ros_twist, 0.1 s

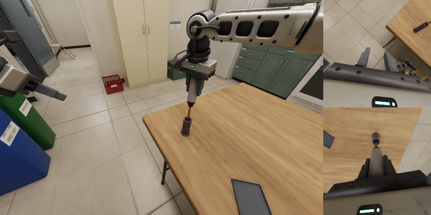R 524 -114 255, 9 -9 -99, 71 71 0, 35. L 429 336 290, 50 -29 -82, -50 -87 0, 40. Base. Camera 126 2 485, 78 2 -62, 2 -100 0

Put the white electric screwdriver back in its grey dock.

right_twist: {linear: {x: 0.002, y: -0.001, z: -0.121}, angular: {x: 0.00, y: 0.00, z: 0.00}}
right_gripper: {position: 0.026}
left_twist: {linear: {x: 0.000, y: 0.000, z: 0.000}, angular: {x: 0.00, y: 0.00, z: 0.00}}
left_gripper: {position: 0.040}
cmd_vel: {linear: {x: 0.000, y: 0.000}, angular: {z: 0.00}}
